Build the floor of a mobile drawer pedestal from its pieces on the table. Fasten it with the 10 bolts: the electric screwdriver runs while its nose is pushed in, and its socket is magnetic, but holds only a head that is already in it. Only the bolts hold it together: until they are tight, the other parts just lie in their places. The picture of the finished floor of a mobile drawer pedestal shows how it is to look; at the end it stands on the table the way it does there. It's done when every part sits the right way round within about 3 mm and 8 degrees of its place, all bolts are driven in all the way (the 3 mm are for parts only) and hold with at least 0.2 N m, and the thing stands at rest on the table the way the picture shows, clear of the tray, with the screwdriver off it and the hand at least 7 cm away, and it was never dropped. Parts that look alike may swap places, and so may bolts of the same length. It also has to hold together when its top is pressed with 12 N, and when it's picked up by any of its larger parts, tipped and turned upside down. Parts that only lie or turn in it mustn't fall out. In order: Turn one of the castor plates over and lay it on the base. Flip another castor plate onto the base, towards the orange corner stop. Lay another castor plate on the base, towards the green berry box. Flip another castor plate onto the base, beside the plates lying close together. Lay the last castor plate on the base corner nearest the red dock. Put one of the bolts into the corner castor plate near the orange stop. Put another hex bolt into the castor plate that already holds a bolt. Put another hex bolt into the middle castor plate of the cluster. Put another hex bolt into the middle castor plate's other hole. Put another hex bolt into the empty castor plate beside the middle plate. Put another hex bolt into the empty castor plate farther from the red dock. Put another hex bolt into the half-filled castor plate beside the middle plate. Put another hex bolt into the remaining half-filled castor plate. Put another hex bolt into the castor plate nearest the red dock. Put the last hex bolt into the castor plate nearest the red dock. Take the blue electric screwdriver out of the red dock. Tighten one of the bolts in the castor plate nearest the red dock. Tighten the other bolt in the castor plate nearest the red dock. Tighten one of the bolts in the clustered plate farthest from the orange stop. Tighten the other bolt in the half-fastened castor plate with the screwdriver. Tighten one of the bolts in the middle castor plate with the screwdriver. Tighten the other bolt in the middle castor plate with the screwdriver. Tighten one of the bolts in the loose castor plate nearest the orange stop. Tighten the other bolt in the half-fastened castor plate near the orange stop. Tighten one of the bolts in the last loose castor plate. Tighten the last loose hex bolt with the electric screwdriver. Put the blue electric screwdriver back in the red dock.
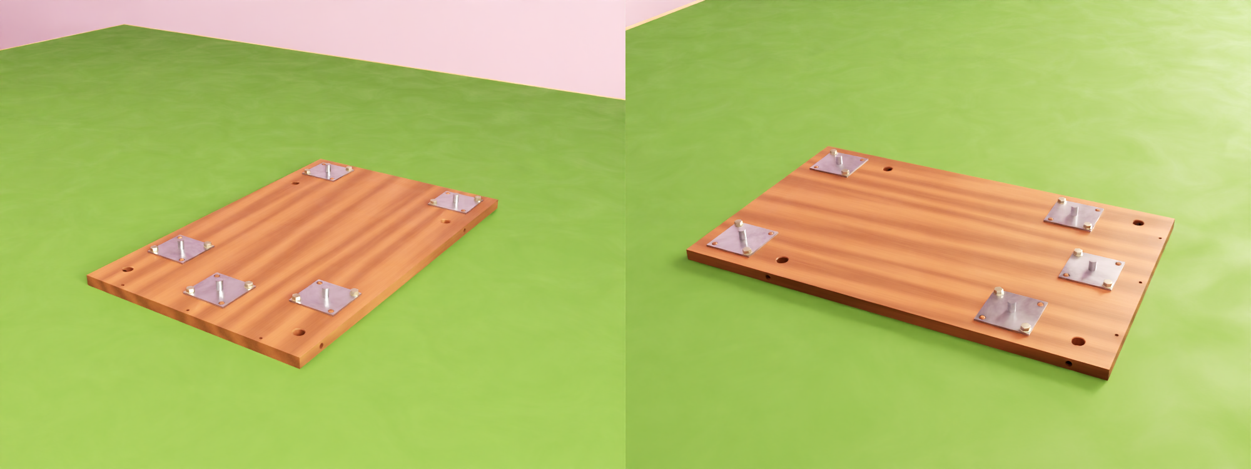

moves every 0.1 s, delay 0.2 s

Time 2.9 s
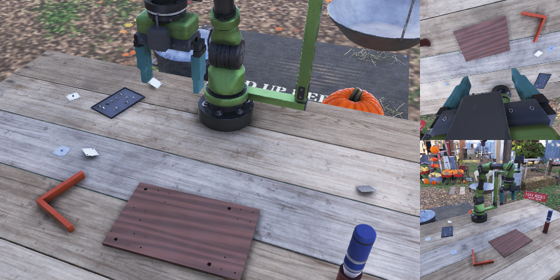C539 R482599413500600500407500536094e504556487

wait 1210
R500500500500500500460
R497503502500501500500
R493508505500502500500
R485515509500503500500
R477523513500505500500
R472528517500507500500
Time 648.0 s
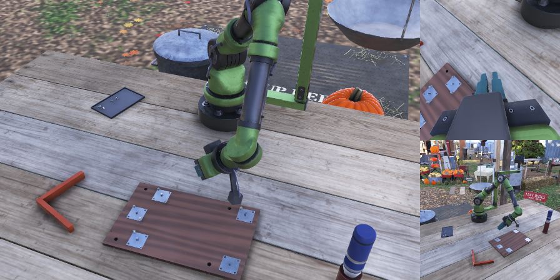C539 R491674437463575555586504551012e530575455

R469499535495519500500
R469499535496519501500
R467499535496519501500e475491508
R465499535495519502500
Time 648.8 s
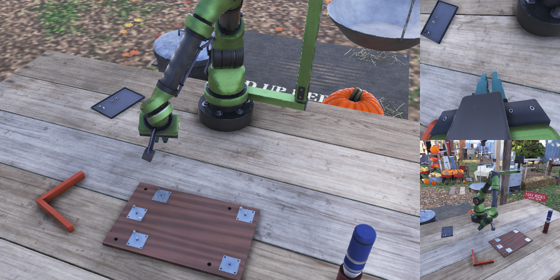C539 R463674468494583556599510496012e510566463

R467499534496519504500
R467499533496519504500
R468500533497519504500
R467501533497519505500
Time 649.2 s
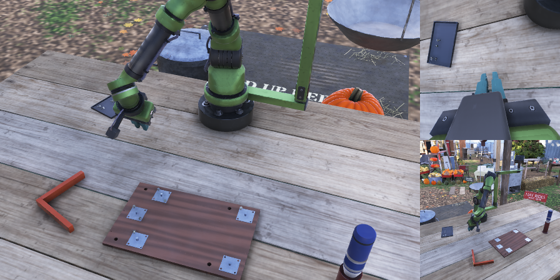C539 R449674483505586551593514467012e499567464

R465500535497519506500
R464500536498520505500
R465500535498520505500
R467500532498519506500e466511511
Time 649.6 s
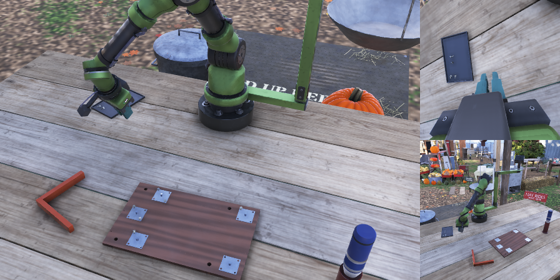C539 R435674497513589544579518441012e486570465

R468500532499518506500
R471502530500517505500
R478507523500513504500
R487512514500508503500
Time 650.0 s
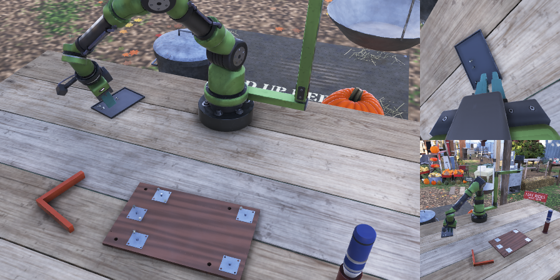C539 R420674511518591538558521421012e472575469

R495512506
R499509502
hold
hold
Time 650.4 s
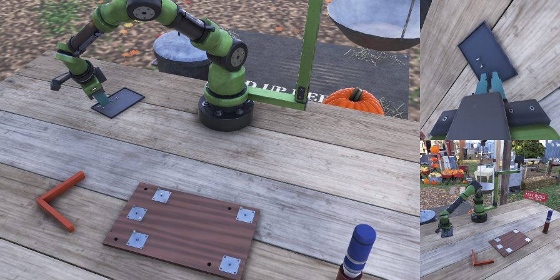C539 R416678517519592536549523416012e463580471

hold
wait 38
R500501500
R501504501
R503506502500501500500
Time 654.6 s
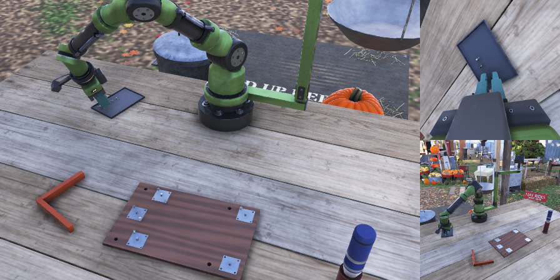C539 R416679517519592536549523416012e463581471

R503507501
R501506500
R500504500
R500503500
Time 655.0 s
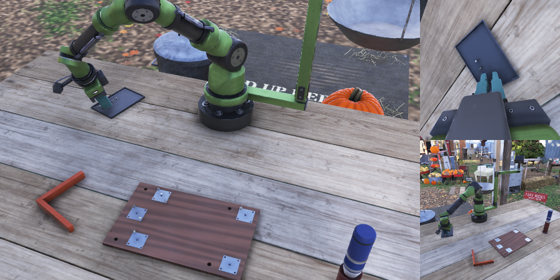C539 R417681517519592536548523415012e462582471

R500503500
hold
hold
R500502500500500500495
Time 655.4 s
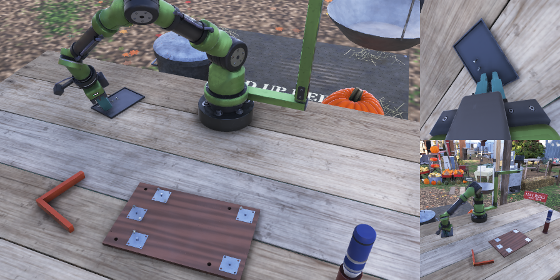C539 R417682517519592536548523415012e462582470

hold
hold
hold
hold
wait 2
